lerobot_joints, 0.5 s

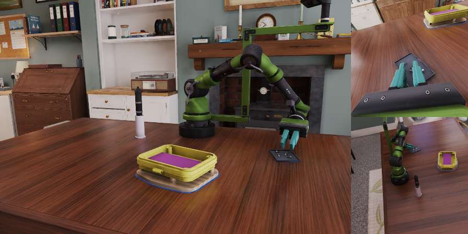R joints -61 61 41 99 -133 126 -69, 176 397 39, 88 -19 -44, -21 -98 0, 20. Camera 1210 401 343, -90 -38 -20, -38 92 -2
{"j1.pos": -61.4, "j2.pos": 60.9, "j3.pos": 41.2, "j4.pos": 98.9, "j5.pos": -133.4, "j6.pos": 125.6, "j7.pos": -68.8, "grip.pos": 22}

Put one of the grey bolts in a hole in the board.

{"j1.pos": -59.8, "j2.pos": 63.3, "j3.pos": 41.8, "j4.pos": 98.9, "j5.pos": -136.0, "j6.pos": 125.6, "j7.pos": -67.9, "grip.pos": 22}
